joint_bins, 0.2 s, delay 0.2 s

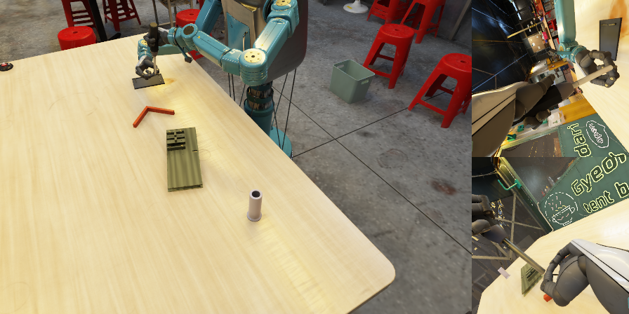R joints 34 5 -7 77 83 -70 10, 542 -25 131, -34 92 -19, 94 34 -3, 0, tips 19 39 106, 19 51 108, 7 45 63. L joints 82 39 -79 116 16 -29 -7, 580 4 288, 92 -21 -32, 15 97 -20, 0, tips 68 -95 78, 21 -31 72, 5 -29 62. Torso joints 255. Base. Camera 839 1181 833, -36 -61 -71, -87 50 1

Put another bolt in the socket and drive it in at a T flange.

128 128 128 128 128 128 128 0 128 128 128 128 128 128 128 128 128 98 135 150 134 103 140 138 0 128 128 128 128 128 128 128 128 128 128 128 128 128
